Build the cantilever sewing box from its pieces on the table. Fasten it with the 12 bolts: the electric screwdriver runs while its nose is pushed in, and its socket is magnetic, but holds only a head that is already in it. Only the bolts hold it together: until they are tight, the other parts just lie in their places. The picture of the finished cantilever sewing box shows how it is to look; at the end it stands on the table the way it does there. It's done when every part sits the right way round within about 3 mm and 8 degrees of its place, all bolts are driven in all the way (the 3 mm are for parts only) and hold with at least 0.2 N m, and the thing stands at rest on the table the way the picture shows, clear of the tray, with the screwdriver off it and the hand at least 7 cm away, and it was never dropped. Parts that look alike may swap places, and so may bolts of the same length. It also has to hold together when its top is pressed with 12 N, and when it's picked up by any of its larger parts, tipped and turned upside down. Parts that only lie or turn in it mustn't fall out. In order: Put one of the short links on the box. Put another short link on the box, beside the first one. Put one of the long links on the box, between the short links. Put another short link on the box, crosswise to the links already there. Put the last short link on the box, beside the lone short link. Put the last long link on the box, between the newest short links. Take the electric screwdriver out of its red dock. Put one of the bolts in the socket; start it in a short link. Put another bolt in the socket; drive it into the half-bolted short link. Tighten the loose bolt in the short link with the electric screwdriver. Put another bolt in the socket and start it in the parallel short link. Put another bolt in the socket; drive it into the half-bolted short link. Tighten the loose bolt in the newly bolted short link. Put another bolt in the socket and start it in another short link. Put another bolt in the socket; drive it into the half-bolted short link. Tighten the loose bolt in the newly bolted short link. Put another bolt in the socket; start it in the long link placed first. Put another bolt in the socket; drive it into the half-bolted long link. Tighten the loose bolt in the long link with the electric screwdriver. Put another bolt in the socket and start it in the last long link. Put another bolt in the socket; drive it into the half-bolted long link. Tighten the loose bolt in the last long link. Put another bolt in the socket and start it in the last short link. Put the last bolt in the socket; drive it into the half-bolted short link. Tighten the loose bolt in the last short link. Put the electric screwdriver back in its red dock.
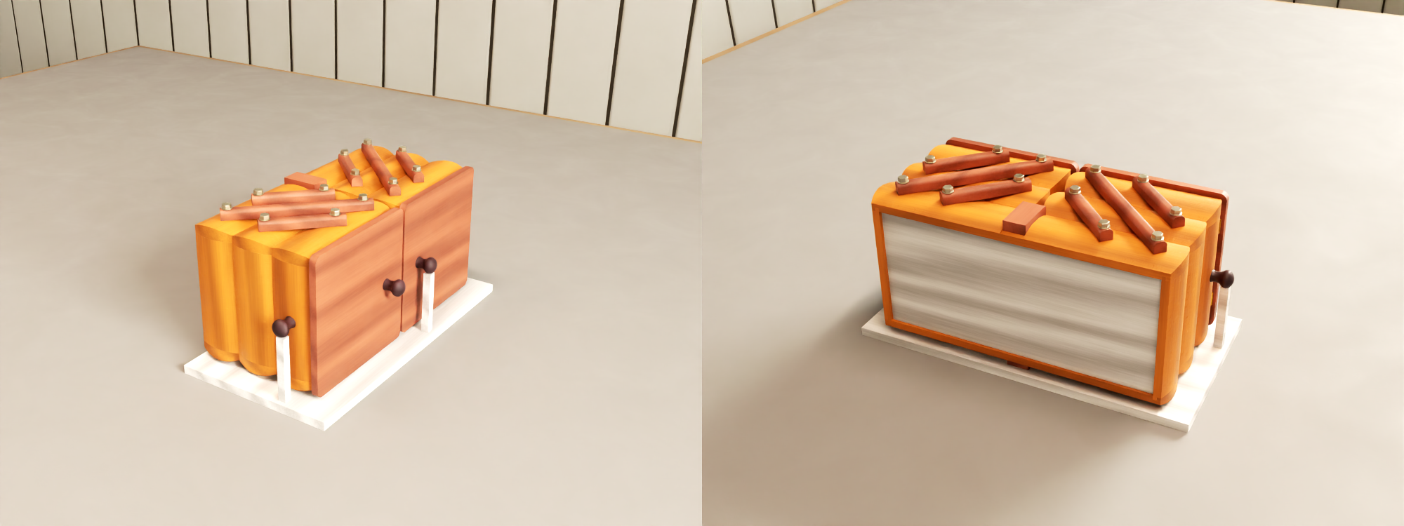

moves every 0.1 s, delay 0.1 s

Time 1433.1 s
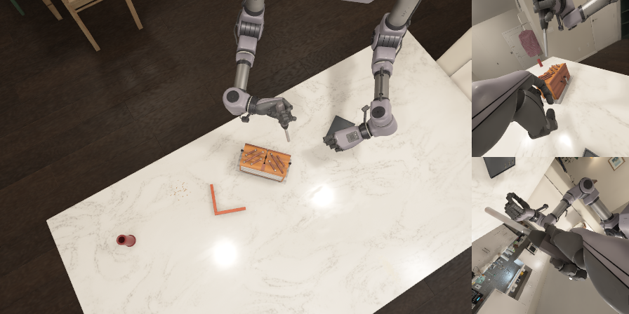C573 R550750350555487418583500556000t565596578i520532576m505529563r490528559l473539571e516753453 L597807360467594509589528537001t515465608i522442610m505456575r489460566l473462559e641753439

R504487511494496495500 L513512511490527488500
R504487511493496494500 L512512512491527489500
R504487513493496494500 L512513513492528490500
R504488512494496495500 L513513512493529491500
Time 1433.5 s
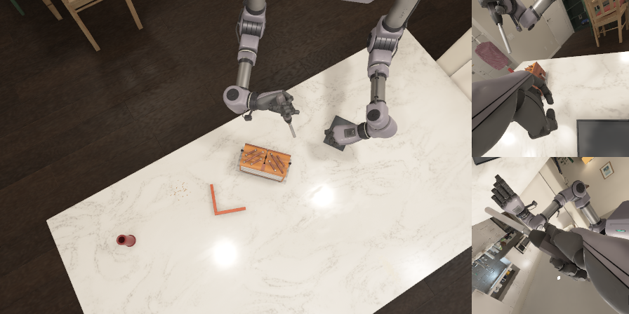C573 R552744356558474423580499560000t565596578i520532576m505529563r490528559l473539571e518753454 L603813364486599503599514496001t515465608i522442610m505456575r489460566l473462559e637753437

R504488511494496495500 L513513512494529493500
R504488511494496494500 L512514512495530493500
R505489511494496494500 L513514512496530494500
R504490510495496495500 L514514512497531495500
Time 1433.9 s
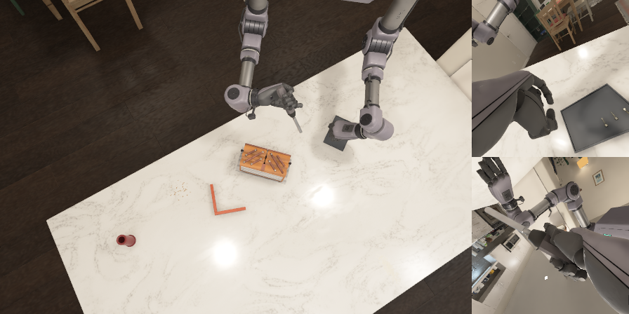C573 R554738362560461430576498565000t565596578i520532576m505529563r490528559l473539571e521753456 L610819370498600496587499450001t515465608i522442610m505456575r489460566l473462559e631753433

R503492508496497497500 L515514512499531496500
R503494505497498498500 L514515511501531497500
L513515511502531498500
R501498500 L513515510503529499500
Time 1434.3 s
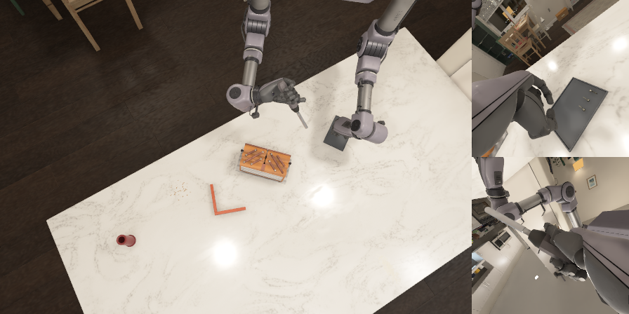C573 R555735365560455434573498568000t565596578i520532576m505529563r490528559l473539571e523753456 L617826375500600495556496417001t515465608i522442610m505456575r489460566l473462559e626752429

L511515509504525499500
L509516507504520500500
L505513504502513500500
L503509502501506499500
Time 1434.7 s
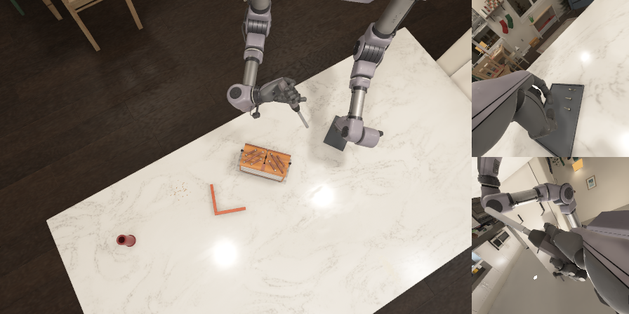C573 R555735365560455434573498568000t565596578i520532576m505529563r490528559l473539571e523753456 L621831378499600499528500404001t515465608i522442610m505456575r489460566l473462559e624752426

R500500500 L501504501500502499500
hold
hold
hold
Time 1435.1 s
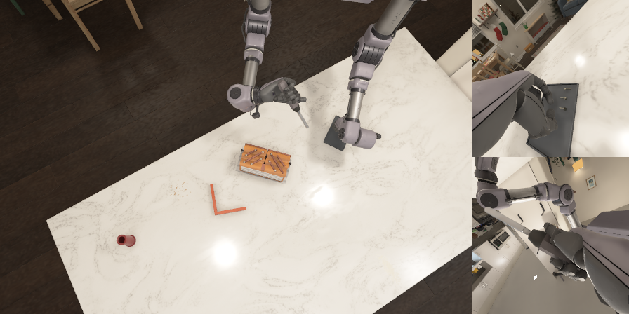C573 R555735365560455434573498568000t565596578i520532576m505529563r490528559l473539571e523753456 L622834379500600500522500402001t515465608i522442610m505456575r489460566l473462559e623752425

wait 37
L501502500500498500500
L503504500500494500500
L506506500500490500500
L507507500500489500500
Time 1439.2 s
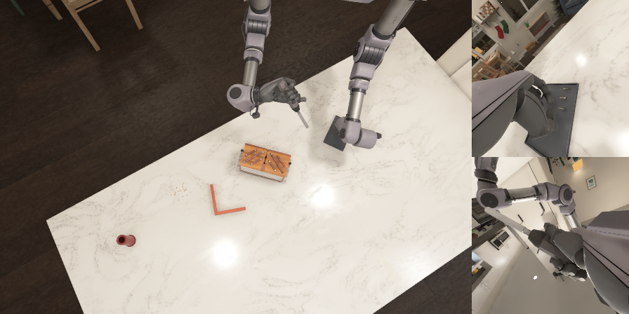C573 R555735365560455434573498568000t565596578i520532576m505529563r490528559l473539571e523753456 L622834379500600500526500403001t515465608i522442610m505456575r489460566l473462559e624752425

L507508499500490500500
L504509499
L501509499
L499508500
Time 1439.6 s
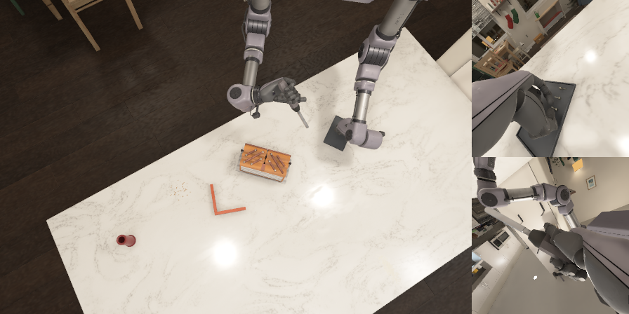C573 R555735365560455434573498568000t565596578i520532576m505529563r490528559l473539571e523753456 L625838379500600500538500407001t515465608i522442610m505456575r489460566l473462559e628752423

L499507500
hold
Li500499500
L500502501t500498501i500502501
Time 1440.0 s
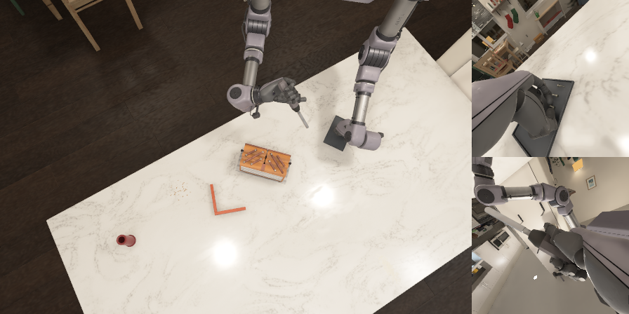C573 R555735365560455434573498568000t565596578i520532576m505529563r490528559l473539571e523753456 L625840379500600500538500407000t516465608i522443609m505456575r489460566l473462559e628752422

Lt500498499i500502499m500500499r500500499
Lt501495498i500505498m500500497r500500497l500500498
Lt501493497i499507496
Lm500500497r500500497l500500497
